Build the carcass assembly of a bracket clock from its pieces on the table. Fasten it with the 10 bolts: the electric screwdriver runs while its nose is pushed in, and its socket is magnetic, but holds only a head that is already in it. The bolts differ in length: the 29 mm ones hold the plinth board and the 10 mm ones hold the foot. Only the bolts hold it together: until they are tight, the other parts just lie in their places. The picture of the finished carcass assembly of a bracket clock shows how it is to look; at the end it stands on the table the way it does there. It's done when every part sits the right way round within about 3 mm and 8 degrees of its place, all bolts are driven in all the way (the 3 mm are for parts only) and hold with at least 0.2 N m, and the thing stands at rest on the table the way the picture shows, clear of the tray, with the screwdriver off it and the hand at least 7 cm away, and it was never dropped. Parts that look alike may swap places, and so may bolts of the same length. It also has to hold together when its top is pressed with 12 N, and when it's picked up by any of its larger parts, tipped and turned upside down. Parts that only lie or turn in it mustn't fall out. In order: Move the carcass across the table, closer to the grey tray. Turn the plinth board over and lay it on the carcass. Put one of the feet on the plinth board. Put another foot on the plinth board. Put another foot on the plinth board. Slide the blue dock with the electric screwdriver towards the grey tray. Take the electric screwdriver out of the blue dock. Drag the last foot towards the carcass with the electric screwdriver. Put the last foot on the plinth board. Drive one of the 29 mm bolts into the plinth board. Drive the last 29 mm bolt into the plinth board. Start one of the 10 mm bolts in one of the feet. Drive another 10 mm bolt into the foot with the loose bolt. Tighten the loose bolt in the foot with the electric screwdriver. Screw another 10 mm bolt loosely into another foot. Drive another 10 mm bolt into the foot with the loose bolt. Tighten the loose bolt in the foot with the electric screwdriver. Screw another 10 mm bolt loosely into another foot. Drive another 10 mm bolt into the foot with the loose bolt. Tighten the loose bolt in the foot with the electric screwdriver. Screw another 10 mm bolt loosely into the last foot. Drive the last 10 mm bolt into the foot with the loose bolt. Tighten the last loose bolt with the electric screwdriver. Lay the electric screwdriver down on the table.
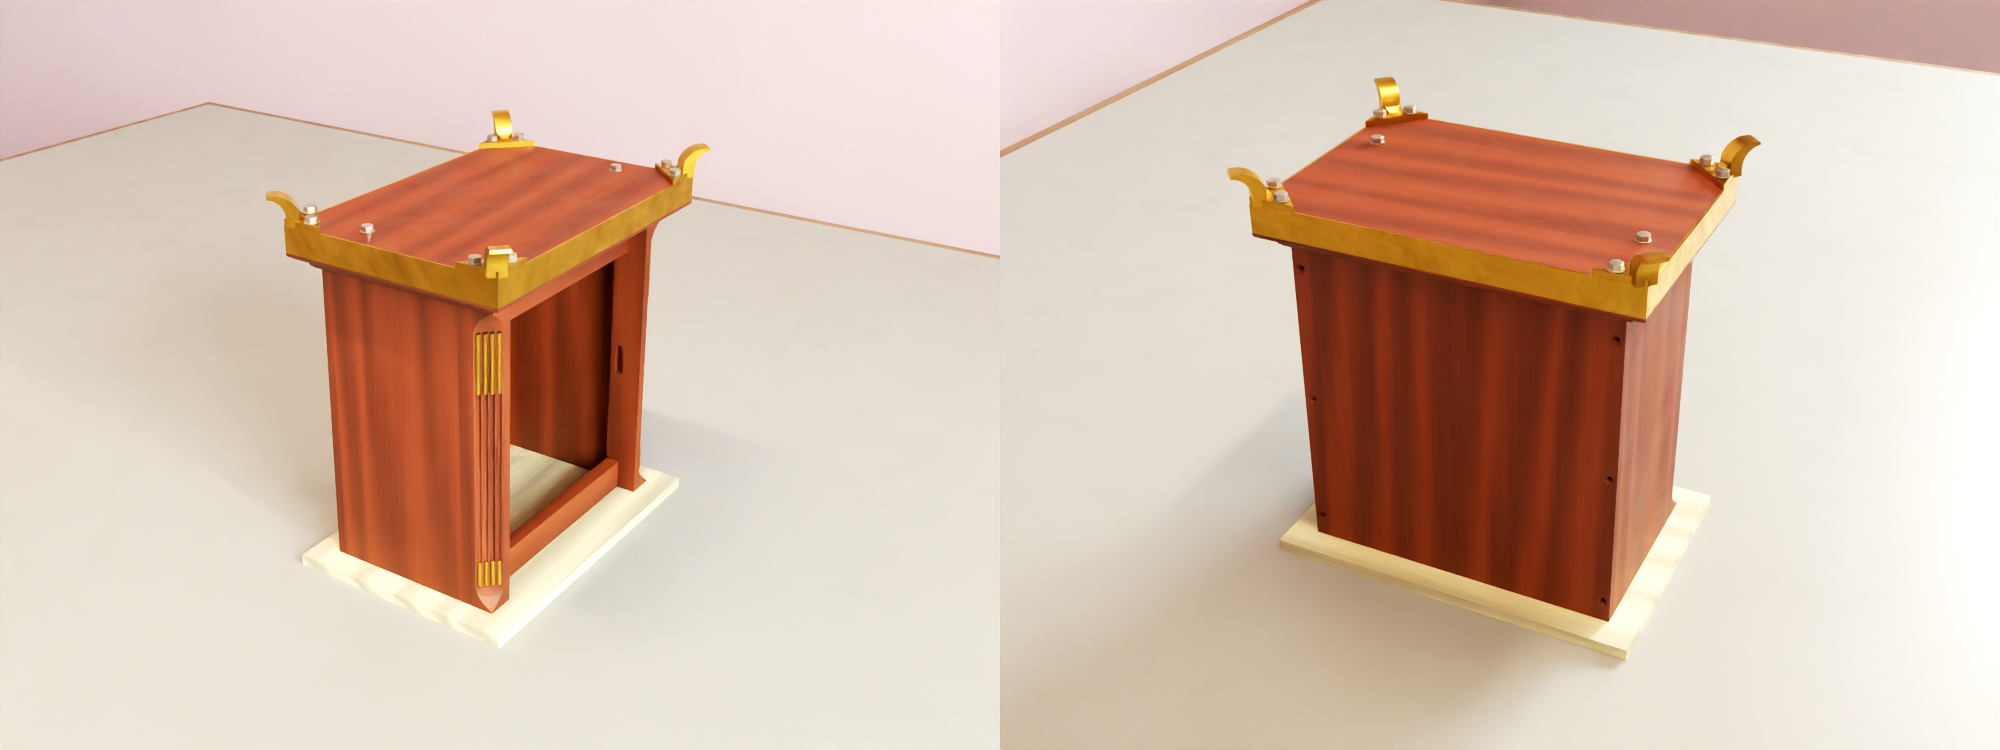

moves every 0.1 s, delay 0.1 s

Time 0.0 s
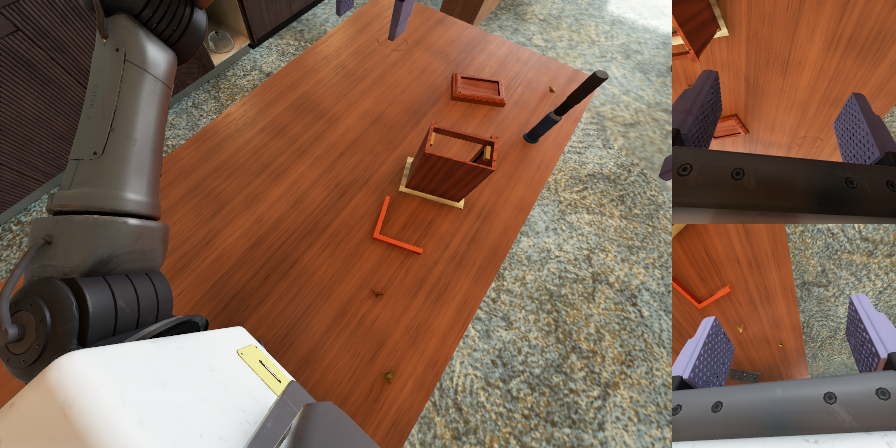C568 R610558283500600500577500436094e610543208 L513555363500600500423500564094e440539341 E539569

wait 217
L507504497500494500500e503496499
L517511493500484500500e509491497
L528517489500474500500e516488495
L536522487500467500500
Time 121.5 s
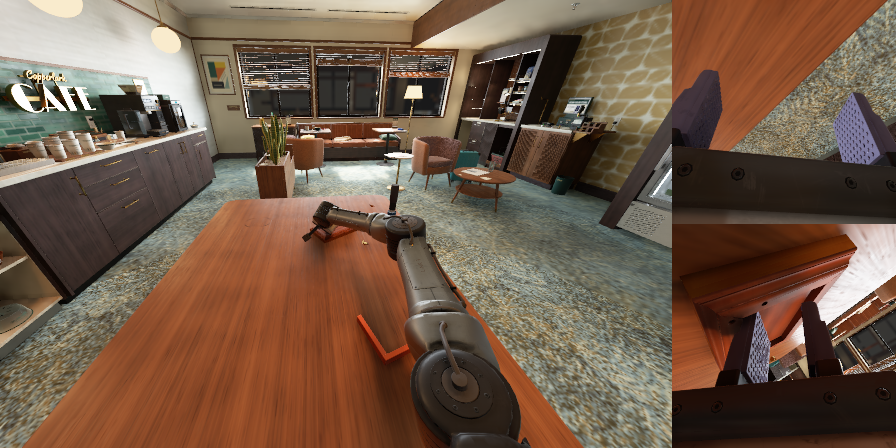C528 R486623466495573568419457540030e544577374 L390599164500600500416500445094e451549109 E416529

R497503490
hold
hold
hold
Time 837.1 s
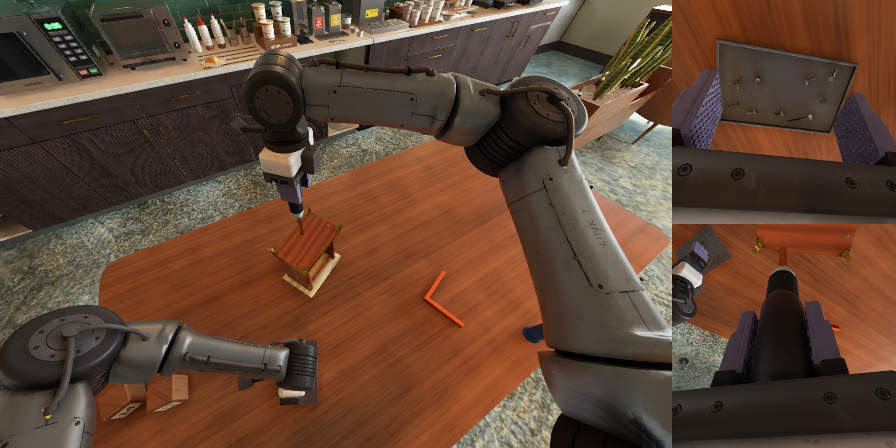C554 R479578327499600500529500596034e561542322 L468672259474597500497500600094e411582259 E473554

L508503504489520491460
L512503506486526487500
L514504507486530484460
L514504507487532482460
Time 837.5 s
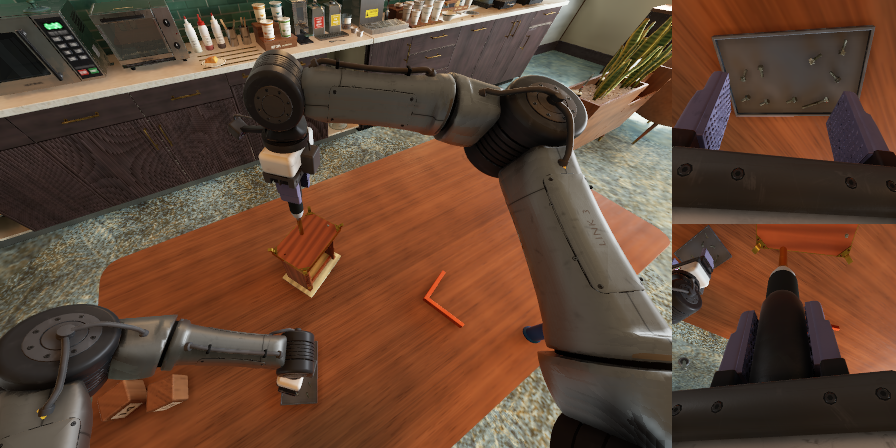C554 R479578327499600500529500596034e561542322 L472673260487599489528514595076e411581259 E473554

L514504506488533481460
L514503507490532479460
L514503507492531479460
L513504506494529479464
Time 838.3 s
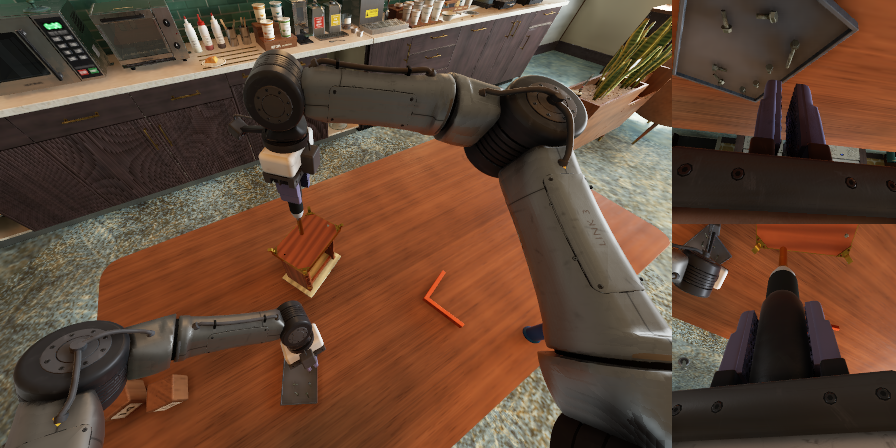C554 R479578327499600500529500596034e561542322 L481679264518592465589500545008e410591256 E473554

hold
hold
hold
hold
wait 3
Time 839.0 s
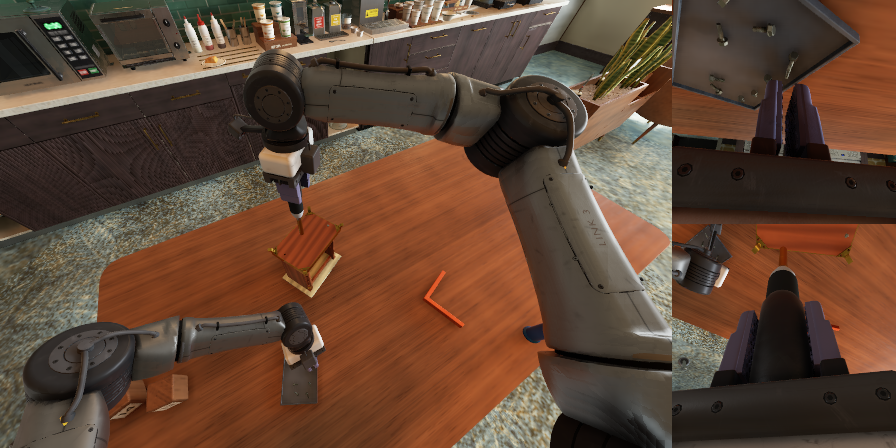C554 R479578327499600500529500596034e561542322 L481681264518592465589500545008e410592255 E473554

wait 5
L500501500
L500505501
L500509503
L500509503
L500507501
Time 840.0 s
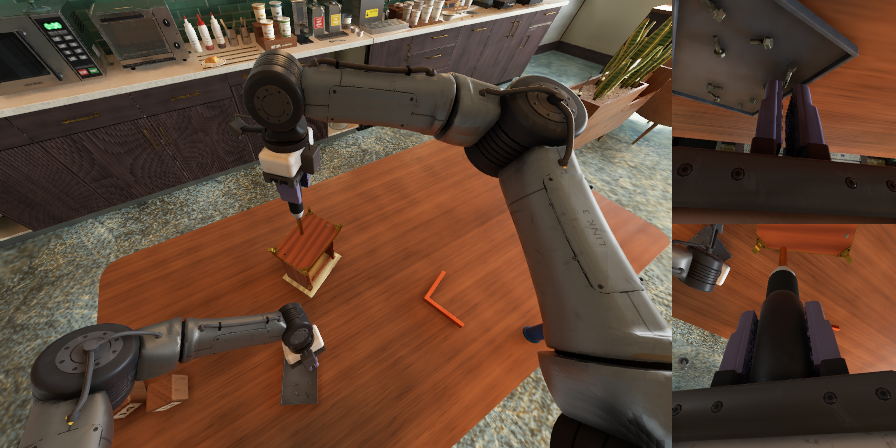C554 R479578327499600500529500596034e561542322 L481683265518592465589500545008e411594255 E473554

L500506500
L500505500
L500503501
hold
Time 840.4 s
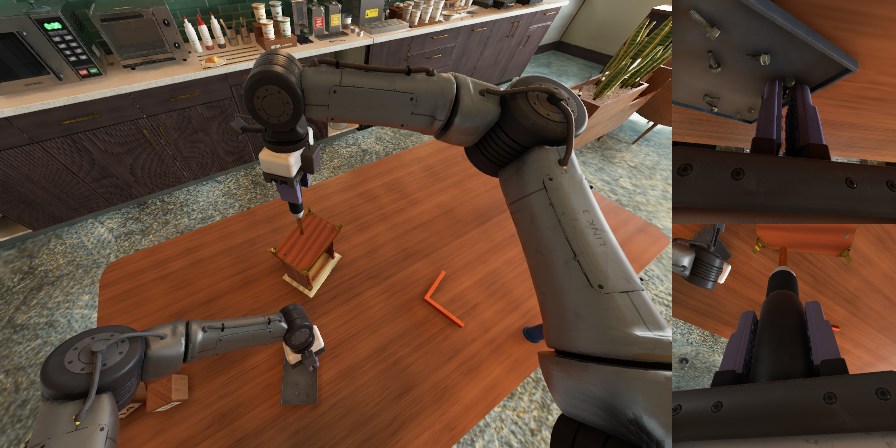C554 R479578327499600500529500596034e561542322 L481686265518592465589500545007e412596255 E473554

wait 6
L500501500499500500497
hold
L500501500500500500500
hold
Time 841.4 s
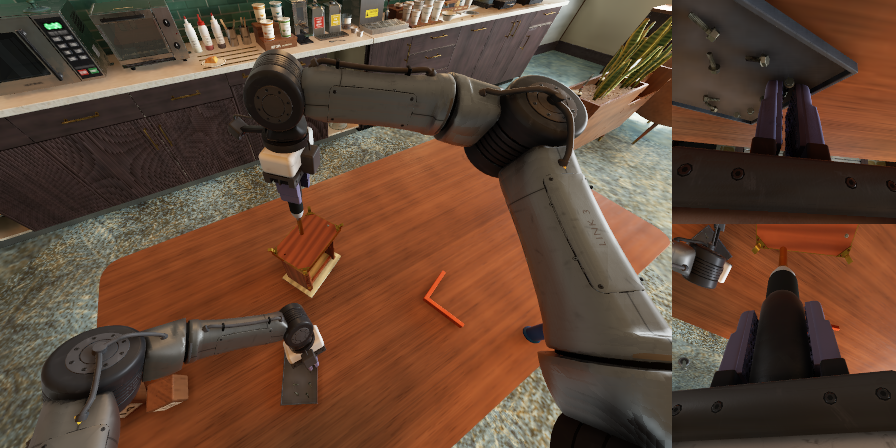C554 R479578327499600500529500596034e561542322 L481686265518592465589500545007e412596255 E473554

L499501499500500500497
hold
hold
L500501500500500500504
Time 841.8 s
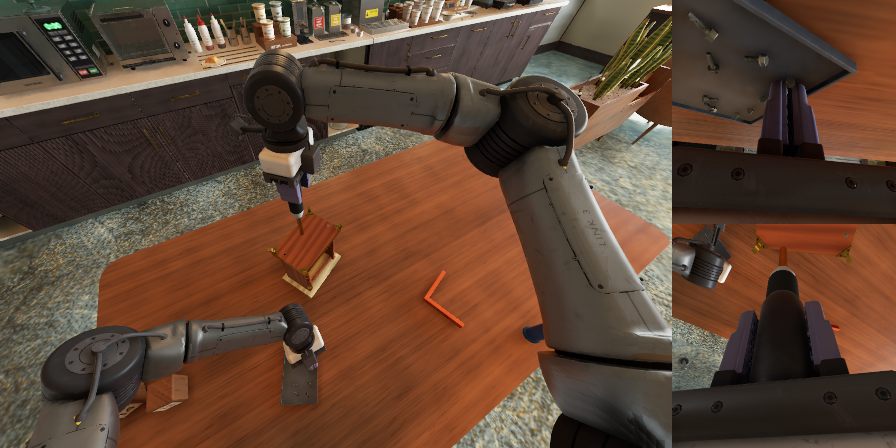C554 R479578327499600500529500596034e561542322 L481686265518592465589499545002e412596255 E473554

hold
hold
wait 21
L500495500500500500509
L499485500
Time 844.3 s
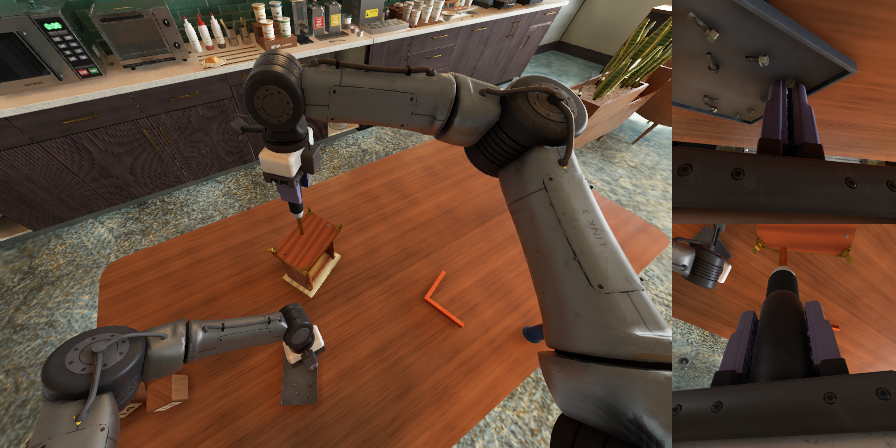C554 R479578327499600500529500596034e561542322 L481686265518592465589499545002e412596255 E473554

L498474504504502498500e491479501
L497468511509504496500
L495463518514507493500
L495459523518509491509
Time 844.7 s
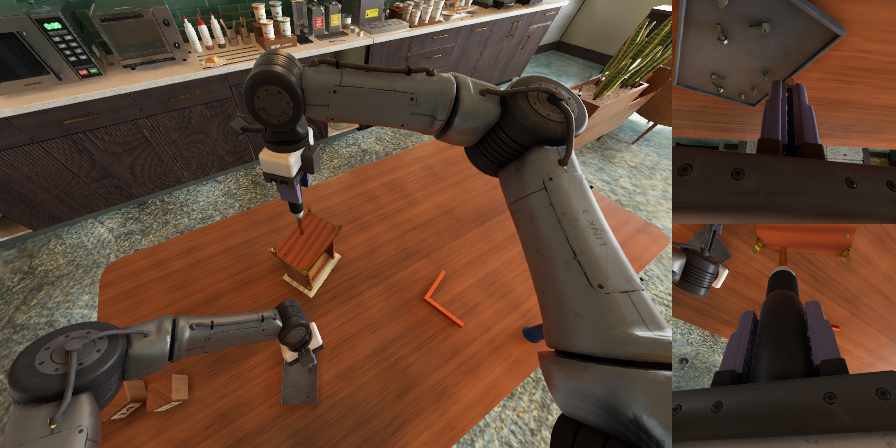C554 R479578327499600500529500596034e561542322 L481676267520594471591494542002e408589255 E473554

L494456526522510490500e476469488
Re500498499 L494455529524511490500
L493456531526512491500
L493457533529512492500
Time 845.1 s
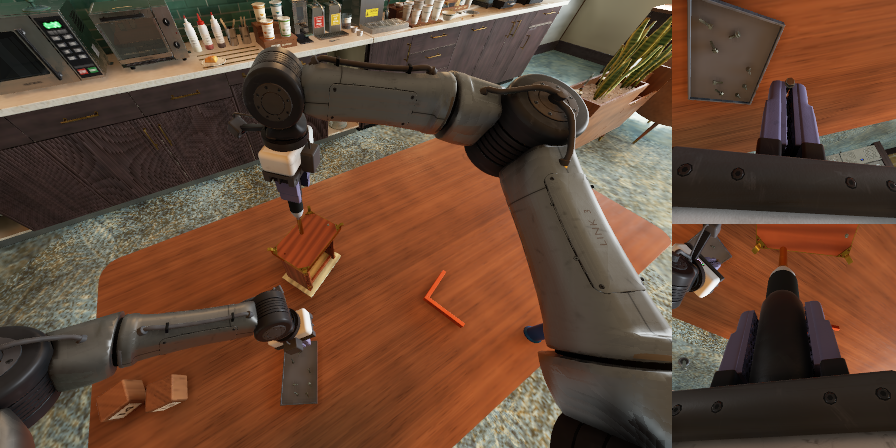C554 R479578327499600500529501596034e561541321 L478658278530595496593472523002e398576250 E473554

L492459534531513494500
L491460535533513496500
L491463537535512498500
L490467537537511500500
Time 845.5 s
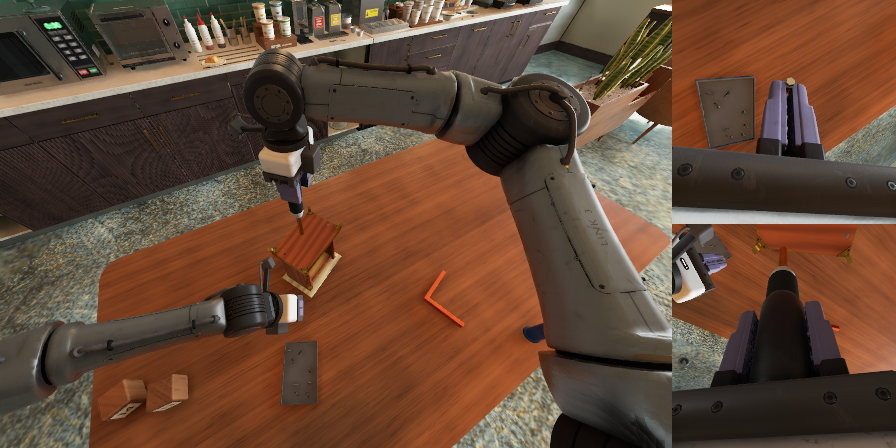C554 R479578327499600500529500596034e561541321 L475640292541586530591460489002e390569242 E473554

L489471538537509502500
L489475538537507504500
L488480539536505505500
L487485541534504506500
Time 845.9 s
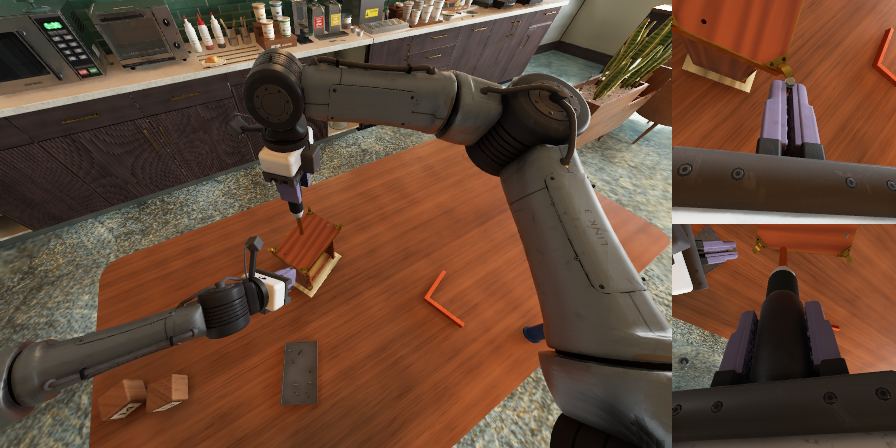C554 R479578327499600500529500596034e561541321 L471628308546562564588477459002e385575236 E473554

L489491541526502505500
L494498538513500503500
L501502532504500501500
L507502526
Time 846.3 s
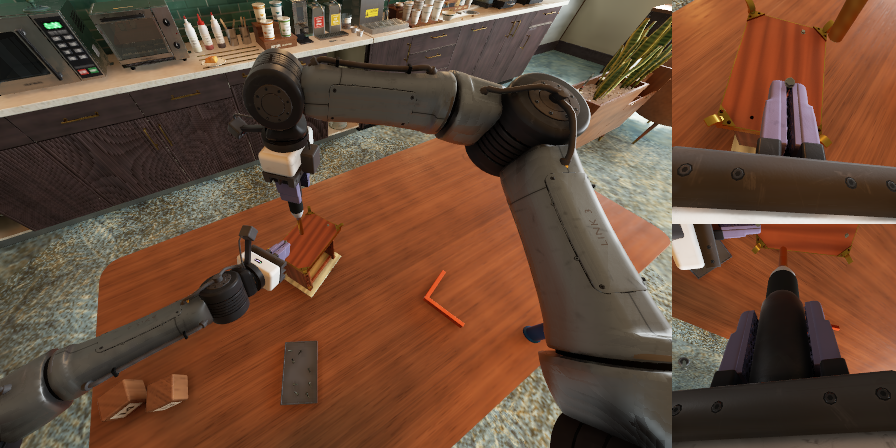C554 R479578327499600500529500596034e561541321 L467623325545538580587500451002e386587235 E473554

L508501516
L504500507
hold
hold
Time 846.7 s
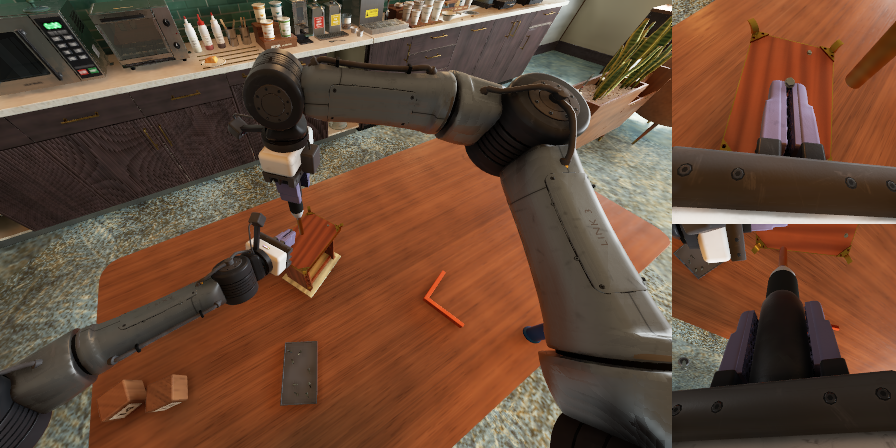C554 R479578327499600500529500596034e561541321 L469624332546538580587501450002e390587240 E473554

hold
hold
hold
hold
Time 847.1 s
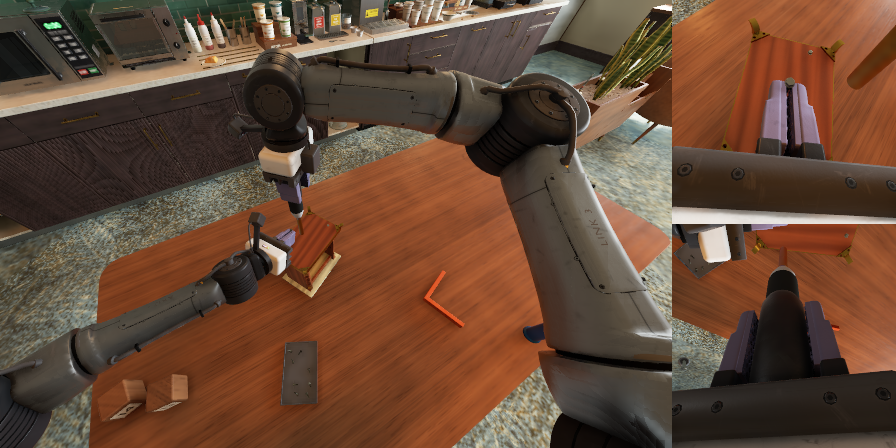C554 R479578327499600500529500596034e561541321 L469624332545538580587501451002e390587240 E473554

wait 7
R498499501
R491499506
R484499511 L500500500
R481499512
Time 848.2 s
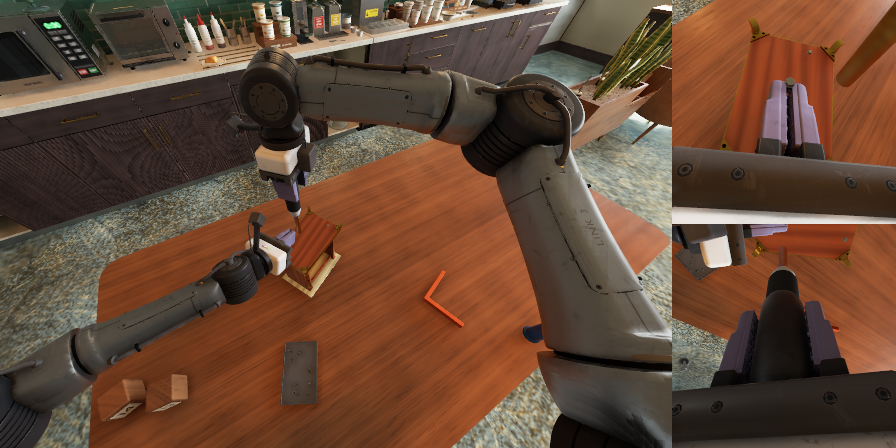C554 R477578329499600500529501596034e559541321 L469624332545538580587501451002e390587240 E473554

R484499510
R491499506
R497499503
hold
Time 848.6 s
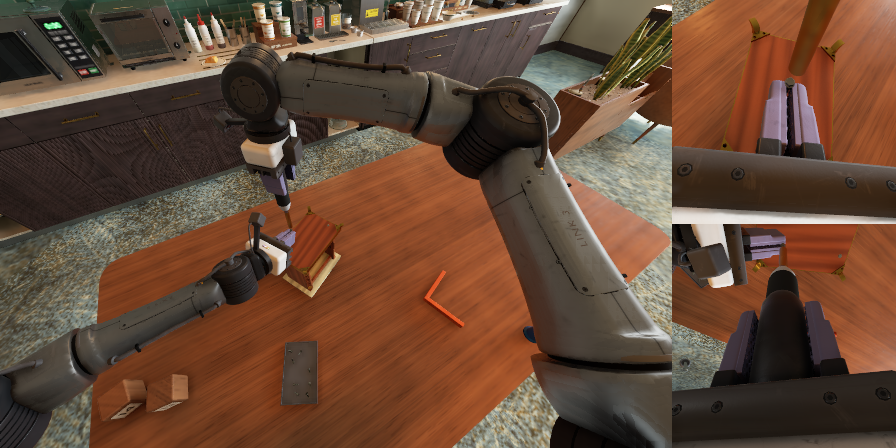C554 R472578332499600500529501596034e552542321 L469624332545538580587501451002e390587240 E473554

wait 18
R500500500
R500504500
R500507500
R500506500
